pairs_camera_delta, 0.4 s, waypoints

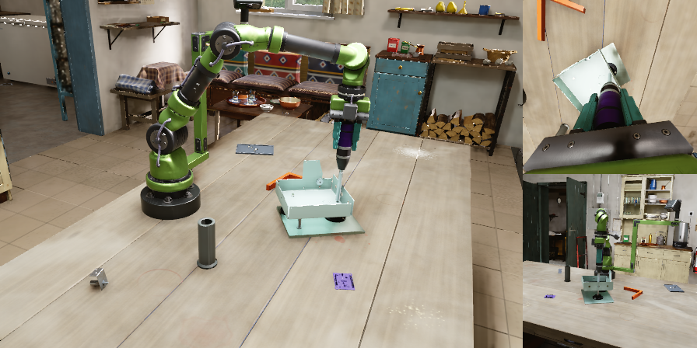R 217 -78 1101, -4 92 40, 99 9 -12, 37. Camera 1361, 4 -91 -41

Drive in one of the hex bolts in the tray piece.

position x=-1 y=-1 z=+0 rotation rx=-0.1 ry=+0.0 rz=-0.1 grip=-37
